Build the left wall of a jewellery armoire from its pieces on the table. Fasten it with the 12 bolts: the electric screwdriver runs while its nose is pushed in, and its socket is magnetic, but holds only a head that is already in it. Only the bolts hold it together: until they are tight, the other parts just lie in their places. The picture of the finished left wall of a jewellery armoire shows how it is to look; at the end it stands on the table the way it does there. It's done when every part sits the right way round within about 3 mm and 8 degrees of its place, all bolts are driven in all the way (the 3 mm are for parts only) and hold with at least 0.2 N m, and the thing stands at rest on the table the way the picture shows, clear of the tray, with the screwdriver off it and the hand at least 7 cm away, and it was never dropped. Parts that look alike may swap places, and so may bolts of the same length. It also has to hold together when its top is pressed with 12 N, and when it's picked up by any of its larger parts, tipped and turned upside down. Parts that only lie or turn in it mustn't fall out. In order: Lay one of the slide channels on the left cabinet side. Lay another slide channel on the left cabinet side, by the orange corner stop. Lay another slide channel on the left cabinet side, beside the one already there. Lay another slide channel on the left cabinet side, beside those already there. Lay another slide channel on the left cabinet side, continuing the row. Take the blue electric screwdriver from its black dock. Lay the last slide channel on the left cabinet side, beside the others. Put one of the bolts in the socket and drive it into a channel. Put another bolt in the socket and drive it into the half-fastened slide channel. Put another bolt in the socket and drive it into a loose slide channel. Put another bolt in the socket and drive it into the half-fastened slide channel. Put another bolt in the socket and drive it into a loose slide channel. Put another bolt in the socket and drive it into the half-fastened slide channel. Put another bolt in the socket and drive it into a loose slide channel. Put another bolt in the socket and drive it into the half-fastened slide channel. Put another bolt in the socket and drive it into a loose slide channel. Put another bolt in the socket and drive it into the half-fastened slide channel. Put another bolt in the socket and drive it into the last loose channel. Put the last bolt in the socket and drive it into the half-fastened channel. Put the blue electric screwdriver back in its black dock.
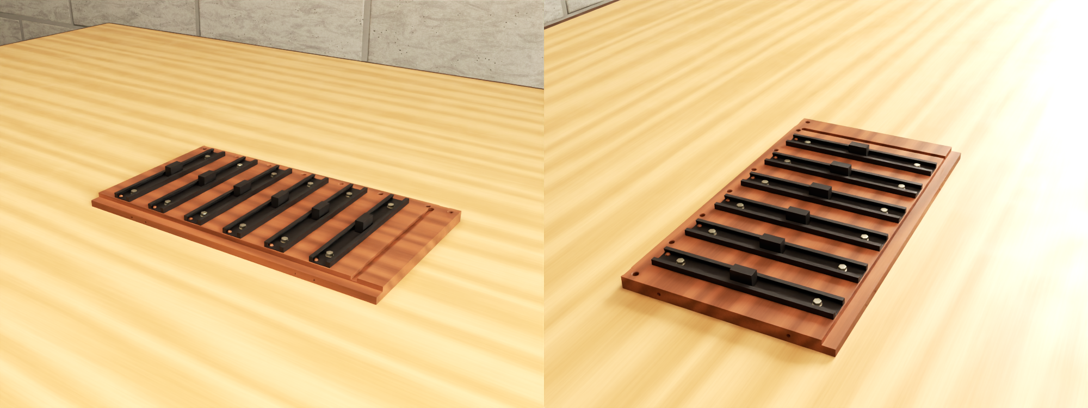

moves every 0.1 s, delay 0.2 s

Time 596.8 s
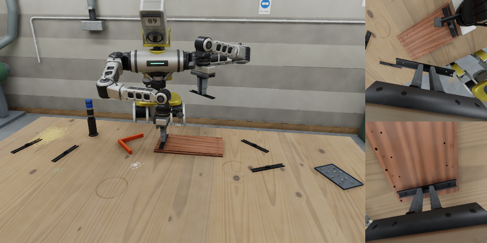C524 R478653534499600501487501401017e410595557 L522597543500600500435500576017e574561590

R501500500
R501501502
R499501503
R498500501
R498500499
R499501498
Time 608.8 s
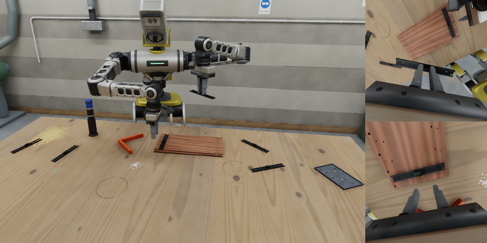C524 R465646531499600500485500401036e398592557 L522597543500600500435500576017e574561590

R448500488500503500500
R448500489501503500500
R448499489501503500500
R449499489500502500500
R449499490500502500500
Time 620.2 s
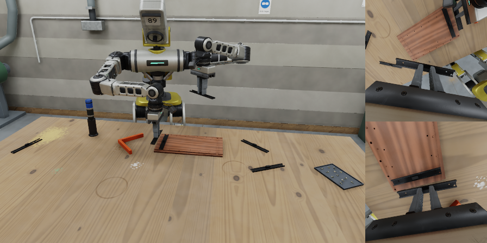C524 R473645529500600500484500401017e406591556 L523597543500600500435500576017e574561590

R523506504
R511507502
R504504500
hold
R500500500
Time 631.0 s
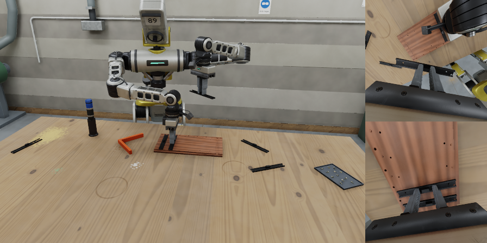C524 R489654532499600501487501401032e422594558 L523597543500600500435500576017e574561590

R468489499500518500500
R458494499500524500500
R452498499500528500500
R449500499500529500500
R449500498500529501500
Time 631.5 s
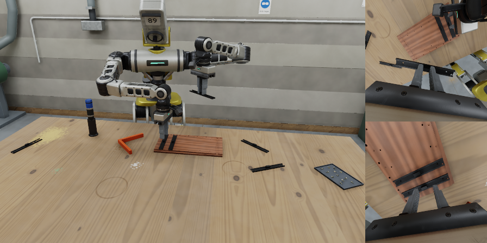C524 R476647532500600501462500407036e408592556 L523597543500600500435500576017e574561590

R449500499500530501500
R449500499500530500500
R448500499500530500500
R448500499501529500500
R449500500501529500500
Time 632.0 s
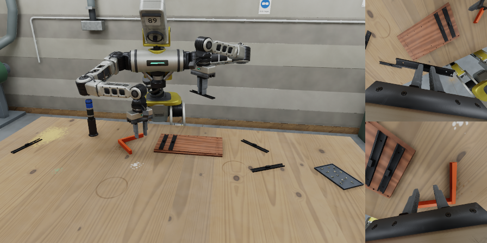C524 R449646531500600500420500441036e383593561 L523597543500600500435500576017e574561590

R449499499500530501500
R449499499500530501500
R449500498500529500500
R450500498500529500500
R449500498500529501500
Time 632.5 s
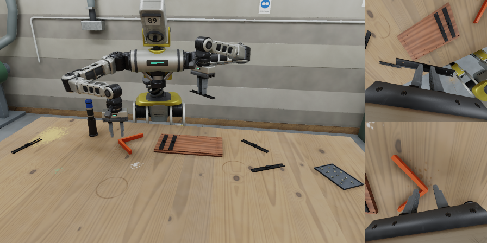C524 R421646530500600500400500492036e363592573 L523597543500600500435500576017e574561590

R449500498500529500500
R449500498500530500500
R449499499500530500500
R448499500500529501500
R448500499500529501500
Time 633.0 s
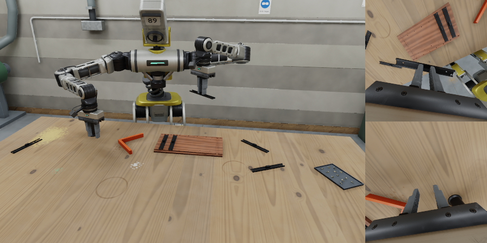C524 R394646529500600500411500545036e350590586 L522597543500600500435500576017e574561590

R448500498500529500500
R449500499500529500500
R449500500500530500500
R449500499500530500500
R448500498500529501500
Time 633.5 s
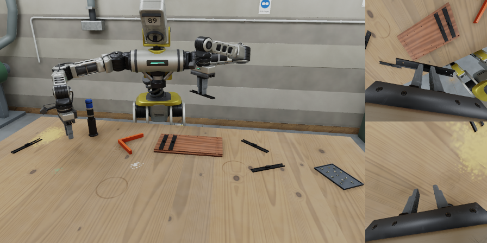C524 R366646528500600500447500585036e343587596 L522597543500600500435500576017e574561590

R449500498500529501500
R449500498500529500500
R449500499499529500500
R450500499499529501500
R456502499500525501500
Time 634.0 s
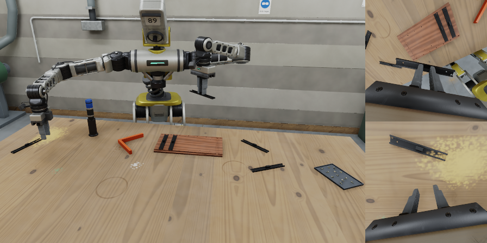C524 R339646527501600500499500600036e342586599 L523597543500600500435500576017e574561590

R465505499500520500500
R477506499500513501500
R488506499500507501500
R496504499
hold
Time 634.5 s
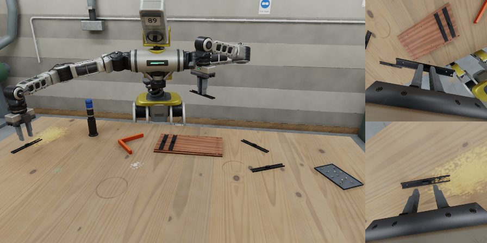C524 R318648527501600500540500592036e344587594 L522597543500600500435500576017e574561590

hold
hold
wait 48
R500501500500500500496
R500505501500501500500
R501511502
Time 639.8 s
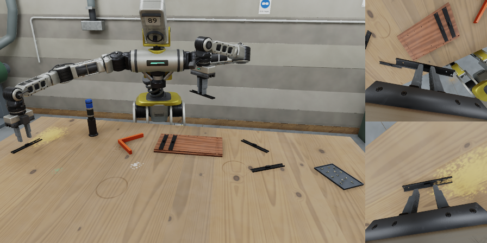C524 R317649527500600500541500591036e345588593 L523597543500600500435500576017e574561590

R501514501500502500500e500501501
R500515501
R500512501
R501509501
hold
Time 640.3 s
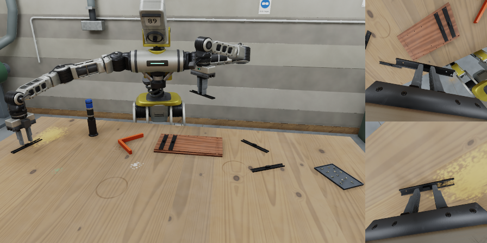C524 R317654527500600500544500590032e345589593 L523597543500600500435500576017e574561590

hold
R499500500500500500468
hold
hold
hold
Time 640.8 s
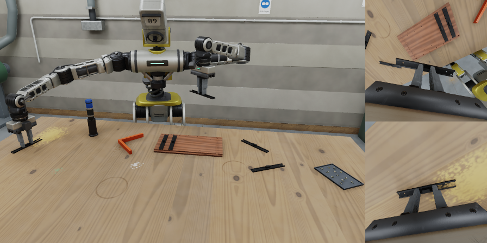C524 R318656528500600500544500590024e345590593 L523597543500600500435500576017e574561590

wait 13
R500498500
R500494500
R504488499
R509483498
R519483497500499500500
R531487495500498500500
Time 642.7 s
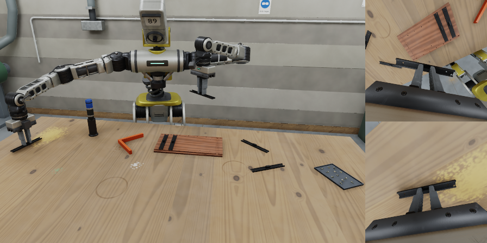C524 R318654527500600500544500590017e345589594 L522597543500600500435500576017e574561590

R541492492500498500500
R548494491500498500500
R551496491500497499500
R552496491500497499500
R551497491500497499500
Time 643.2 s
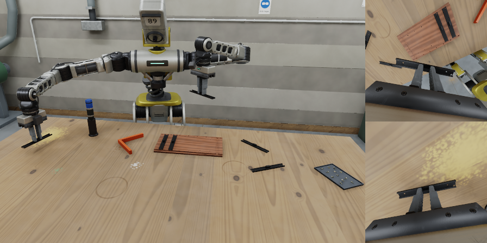C524 R335648524499600500541501591017e343587596 L522597543500600500435500576017e574561590

R551497490500497500500
R551497490
R552497491501498500500
R552497491500497499500
R551497491500497499500
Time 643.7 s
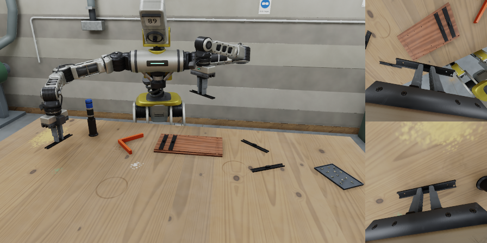C524 R363646520500600499537501593017e347588590 L522597543500600500435500576017e574561590

R551496490500497500500
R551496490500497500500
R551496491500497500500
R552497492e525500477
R552497495500498500500
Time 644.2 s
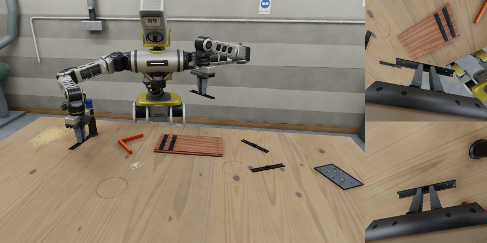C524 R390644515500600500532500595017e356591578 L523597543500600500435500576017e574561590

R552498499500497499500
R551500504500497499500
R551500507500497500500
R551500509500497500500
R552500510
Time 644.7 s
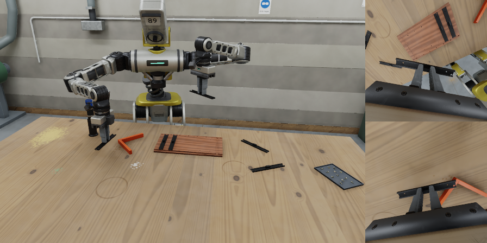C524 R418643514500600500527500596017e370592567 L522597543500600500435500576017e574561590

R551501511500498500500
R551501511500497500500
R551501510500497500500
R552500510500497499500
R552500510
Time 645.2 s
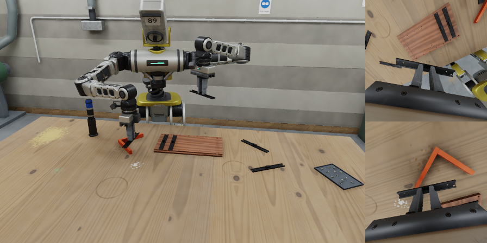C524 R445643519500600500523500597017e386594560 L522597543500600500435500576017e574561590

R551501510499498500500
R551501510499497500500
R551501510500497500500
R550501510500497500500
R550501511
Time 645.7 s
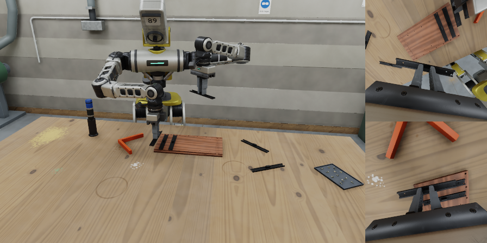C524 R473644525500600500518500598017e408594556 L523597543500600500435500576017e574561590

R545502510500498499500
R537505508500498499500
R524506504
R512506502499499500500
R504504501
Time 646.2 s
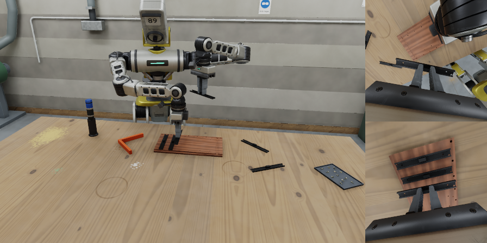C524 R497645530500600500514500599017e431593560 L523597543500600500435500576017e574561590

R502502501
hold
hold
hold
hold
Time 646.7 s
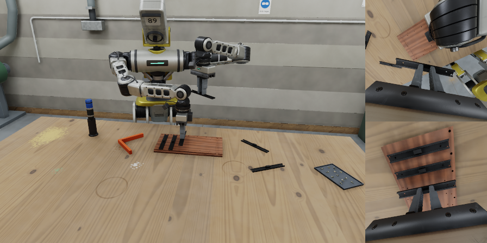C524 R501647531500600500513500599017e435593561 L523597543500600500435500576017e574561590

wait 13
R500501500
R499505500
R499509501
R499511501
R499511501
R499508501
R500505500
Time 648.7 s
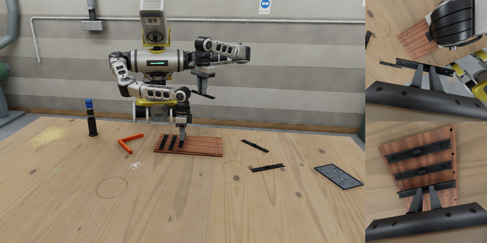C524 R500650531500600499513500599017e435595561 L522597543500600500435500576017e574561590

R500502500
R500502500
hold
R500501499
hold
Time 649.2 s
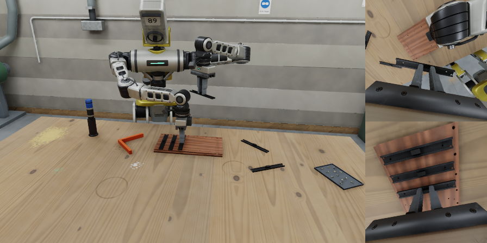C524 R500653531500600500513500599017e434596561 L523597543500600500435500576017e574561590

R501501501
R500500502
R499500502
R498500501
R498500500
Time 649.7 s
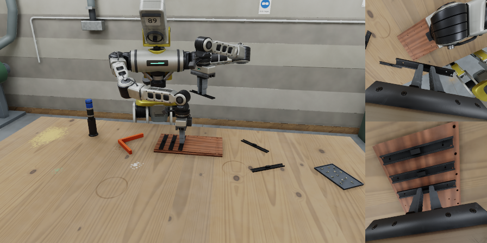C524 R500653531500600499513501599017e434596561 L523597543500600500435500576017e574561590

R500501499
R501501499501500500500
hold
R500502500
hold
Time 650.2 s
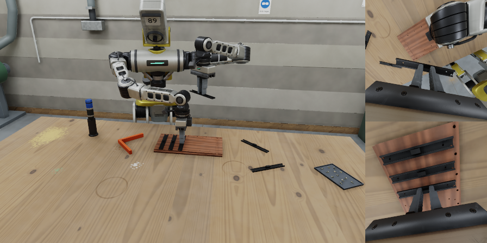C524 R500653531500600500513500599017e435596562 L522597543500600500435500576017e574561590

hold
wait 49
R499501500500500500515
R499501500500500500513 L504500502500499500500
R500501500 L511500505500497500500
R501498501500496500500 L523499511500493500500
